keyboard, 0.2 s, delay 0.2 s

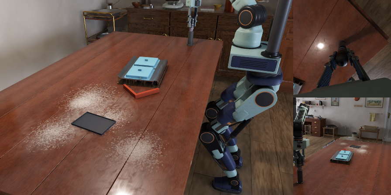R 331 394 1807, 0 100 -1, 83 0 56, 36. Base. Camera 554, 0 49 87, 100 0 0

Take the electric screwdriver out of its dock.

> d1 r37 x10
